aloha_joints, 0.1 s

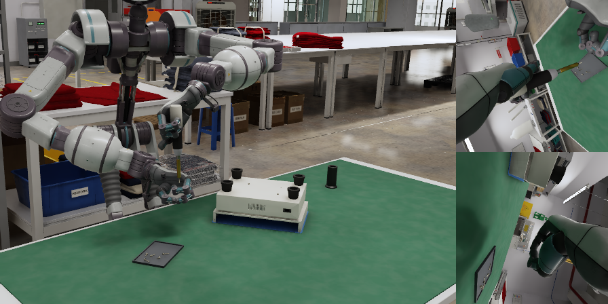R joints 73 44 -89 101 -41 -50 34, 809 -143 118, 89 -39 -22, 43 89 15, 0, tips 24 50 133, 28 65 135, 9 55 85. L joints 107 22 -92 83 90 -28 -86, 878 -169 337, 83 -29 -48, 44 87 23, 0, tips 84 -118 98, 31 -53 101, 7 -52 91. Torso joints 501. Base. Camera 2297 -789 715, -84 47 -26, 48 88 3
[1.864, 0.379, -1.609, 1.441, 1.570, -0.482, -1.496, 0.00, 0.084, -0.118, 0.098, 0.031, -0.053, 0.101, 0.007, -0.052, 0.091, 1.273, 0.763, -1.550, 1.768, -0.722, -0.879, 0.596, 0.00, 0.024, 0.050, 0.133, 0.028, 0.065, 0.135, 0.009, 0.055, 0.085, 0.501, 0.000, 0.000, 0.000]

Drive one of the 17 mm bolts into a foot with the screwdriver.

[1.856, 0.437, -1.571, 1.454, 1.651, -0.515, -1.590, 0.00, 0.083, -0.118, 0.098, 0.031, -0.053, 0.095, 0.007, -0.054, 0.085, 1.268, 0.748, -1.524, 1.762, -0.625, -0.923, 0.634, 0.00, 0.025, 0.051, 0.132, 0.028, 0.064, 0.134, 0.009, 0.055, 0.084, 0.500, 0.000, 0.000, 0.000]
